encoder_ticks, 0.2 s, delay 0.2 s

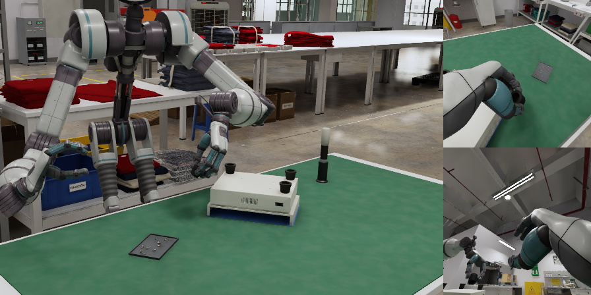R joints 38 25 15 65 144 -87 -74, 685 -387 226, 26 97 0, 25 -7 97, 56, tips 21 20 153, 33 96 155, 9 96 155. L joints 66 33 -53 102 50 -69 66, 727 -7 168, -18 -51 -84, -98 0 21, 29, tips 21 -32 153, 34 -81 155, 9 -82 155. Torso joints 500. Base. Camera 2297 -789 715, -84 47 -26, 48 88 3
2478,2327,2215,2790,3682,1053,1206,56,21,20,153,33,96,155,9,96,155,2803,2423,1451,3213,2612,1261,2804,29,21,-32,153,34,-81,155,9,-82,155,500,0,0,2048

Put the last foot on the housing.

2477,2327,2215,2788,3682,1052,1204,56,22,19,153,34,96,155,9,95,155,2848,2441,1379,3238,2491,1184,2775,14,22,-45,150,33,-75,153,8,-73,152,501,0,0,2048
